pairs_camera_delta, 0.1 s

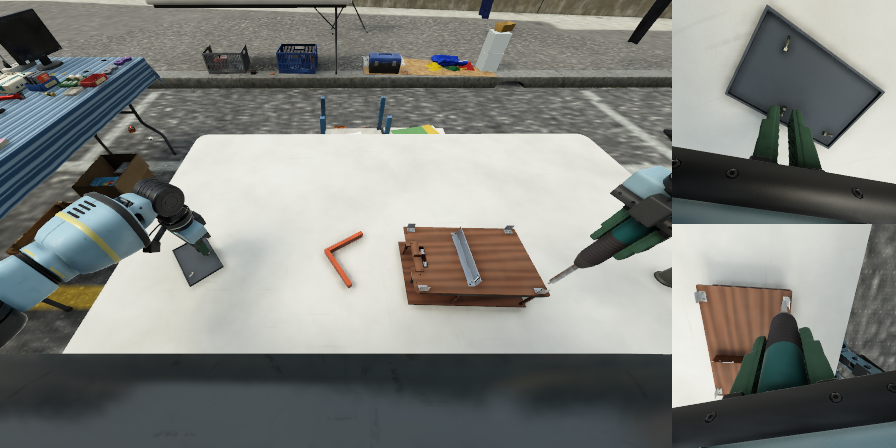R 479 33 415, 1 62 78, 27 75 -60, 33. L -379 71 681, 0 62 78, -86 -40 32, 11. Base. Camera 618, 0 -62 -78

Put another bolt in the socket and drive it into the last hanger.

R: position x=-1 y=-1 z=-1 grip=-33 | L: position x=+0 y=+0 z=+0
